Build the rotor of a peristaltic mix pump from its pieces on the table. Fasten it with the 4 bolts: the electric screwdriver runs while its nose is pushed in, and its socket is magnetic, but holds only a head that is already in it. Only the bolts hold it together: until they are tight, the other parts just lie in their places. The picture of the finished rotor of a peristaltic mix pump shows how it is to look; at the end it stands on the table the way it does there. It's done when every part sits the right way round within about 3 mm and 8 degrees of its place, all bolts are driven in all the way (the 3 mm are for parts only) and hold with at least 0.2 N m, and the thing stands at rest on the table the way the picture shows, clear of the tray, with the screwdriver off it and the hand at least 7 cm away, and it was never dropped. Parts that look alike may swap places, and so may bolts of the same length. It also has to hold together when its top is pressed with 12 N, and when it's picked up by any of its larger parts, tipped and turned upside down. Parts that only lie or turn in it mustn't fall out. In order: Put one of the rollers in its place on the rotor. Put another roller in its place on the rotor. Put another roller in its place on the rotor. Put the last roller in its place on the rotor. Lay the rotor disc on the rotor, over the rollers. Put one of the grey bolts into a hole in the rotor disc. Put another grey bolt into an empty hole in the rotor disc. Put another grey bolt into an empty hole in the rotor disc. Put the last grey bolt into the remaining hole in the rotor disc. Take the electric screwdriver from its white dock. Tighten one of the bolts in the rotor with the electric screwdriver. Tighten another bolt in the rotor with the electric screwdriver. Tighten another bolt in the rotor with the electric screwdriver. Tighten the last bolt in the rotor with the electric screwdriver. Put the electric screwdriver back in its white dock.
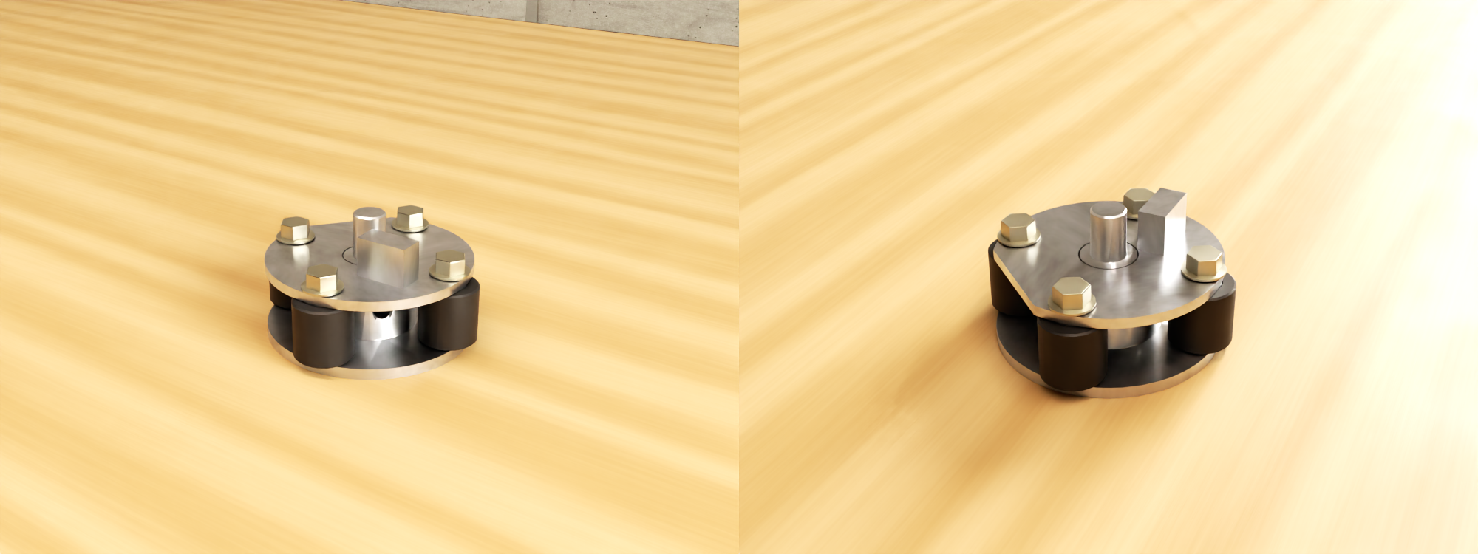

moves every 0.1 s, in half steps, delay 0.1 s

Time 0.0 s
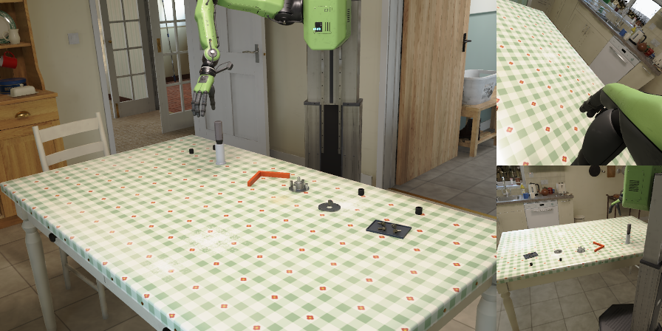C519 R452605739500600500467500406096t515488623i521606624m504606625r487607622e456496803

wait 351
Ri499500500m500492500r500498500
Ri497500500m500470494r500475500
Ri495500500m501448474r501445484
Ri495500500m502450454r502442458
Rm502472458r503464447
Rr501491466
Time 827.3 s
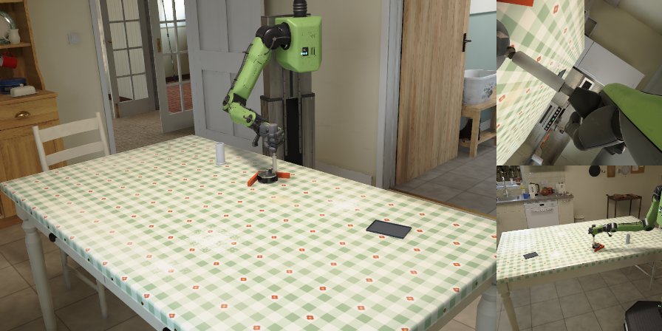C519 R510632696469508405595507469000t535563603i520537569m505536569r491532564e477616816

hold
hold
hold
Rr499509488
Rm500508489
hold
hold
Rm499508490
hold
Ri502509487
hold
hold
hold
hold
hold
Ri501509487m500508489
hold
hold
hold
hold
hold
Rm501508490
hold
hold
hold
hold
hold
Rm500508489
hold
hold
hold
Rm499508490
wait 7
Rm500508490
hold
hold
hold
hold
hold
Rm501508489
R497500506500498500500
R495502509
R493504507501498499500
R499504504
hold
R501502501
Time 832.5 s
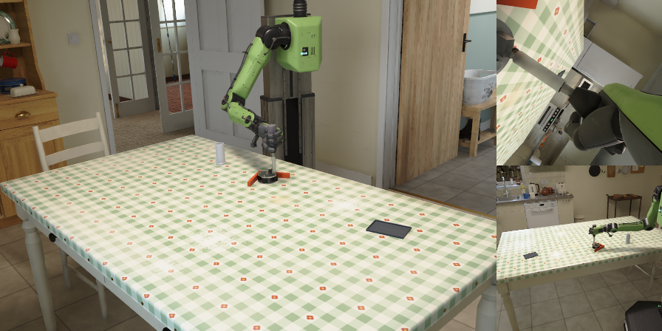C519 R509632696470508405595506471000t535563603i520537569m506536569r491532564e476616817

Rm500508490
R501500501
R503496500
R503492500
R503490500m499508489
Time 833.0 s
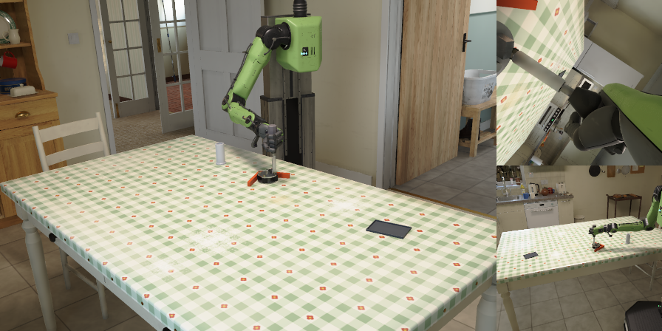C519 R510632696470508405595506470000t535563603i520537569m506536569r491532564e476616817

hold
hold
R500498503
hold
hold
hold
Rm500508490
hold
hold
hold
hold
hold
hold
hold
Rm501508490
hold
hold
hold
hold
hold
Rm500508489
Rr499509488
hold
hold
Rm499508490
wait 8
Rm500508489
hold
hold
hold
hold
Rm501508490
hold
hold
hold
hold
hold
Rm500508490
hold
hold
hold
hold
Rm499508489
hold
hold
hold
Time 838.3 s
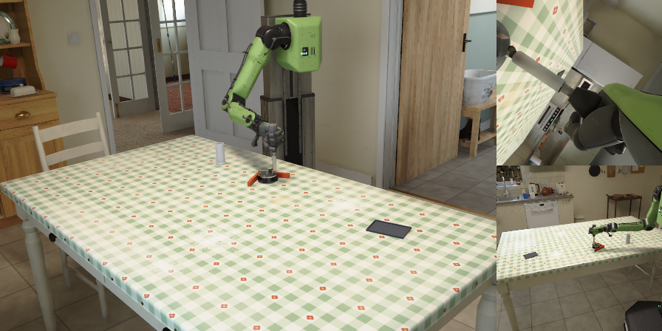C519 R510631696470508405595506470000t535563603i520537569m505536569r491532564e476616816

hold
hold
hold
hold
Rm500508490
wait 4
R500502506
R500506506
R497506503m501508490
R496506502
R494510500501500501500
R497510500
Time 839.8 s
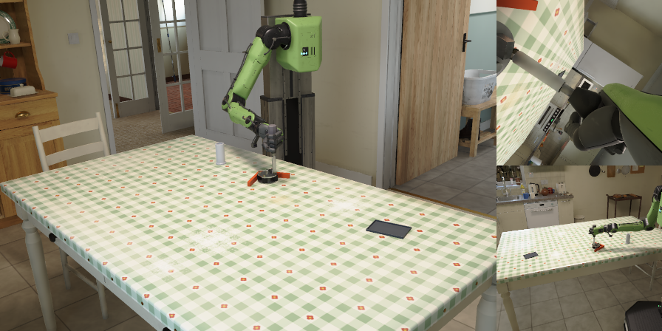C519 R509633697470508405595506471000t535563603i520537569m506536569r491532564e476616817

R499514499501502501500
R498516496
R498514496
Rm500508489
hold
Rr500509489
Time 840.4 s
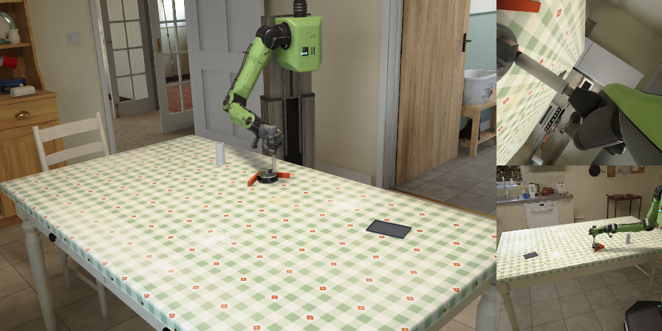C519 R509634696469509405595506470000t535563603i520537569m506536569r491532564e477616817

hold
hold
hold
Rm500508490
hold
hold
hold
hold
hold
hold
hold
hold
hold
hold
hold
Rm499508489
hold
hold
hold
Rr499509488
Rm500508490
hold
hold
hold
Rm501508490
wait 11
R498510496
R498500496m500508489
R500490497
R503488497
R506486500499498501500
